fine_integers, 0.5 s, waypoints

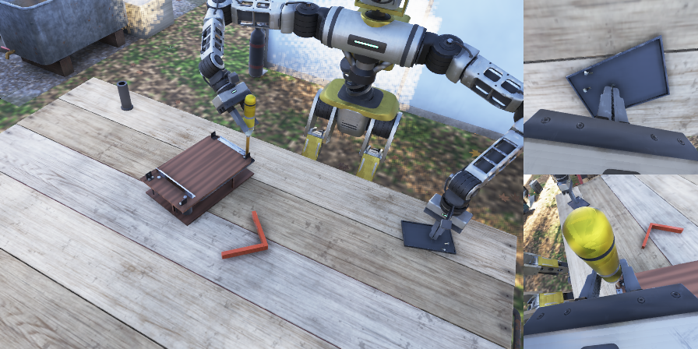R 420 -234 203, 20 75 -63, 97 -26 1, 33. L 391 383 15, 0 0 -100, -32 -95 0, 2. Base. Camera 1273 182 921, -66 -28 -70, -44 90 6
42048,-23438,20318,-19381,-14952,-9284,3318,39083,38322,1500,-30983,5068,-29,171,0,0,0

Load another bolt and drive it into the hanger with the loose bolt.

42108,-23342,19880,-19455,-14899,-9165,2366,39047,38286,3556,-31002,5071,-24,0,-1,3,1
